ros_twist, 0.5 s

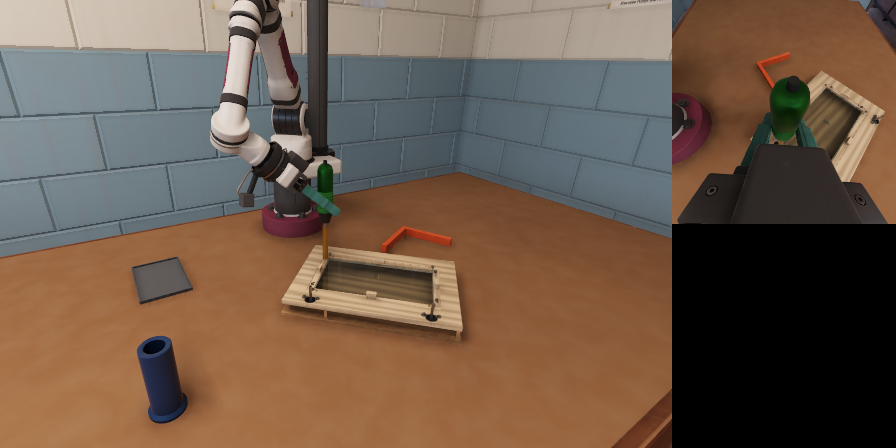R 266 -41 153, 8 75 -66, 99 -10 0, 31. Camera 873 -397 426, -78 48 -40, 52 86 2

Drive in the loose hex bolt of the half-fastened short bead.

twist: {linear: {x: -0.002, y: 0.000, z: -0.002}, angular: {x: 0.00, y: 0.00, z: 0.00}}
gripper: {position: 0.000}
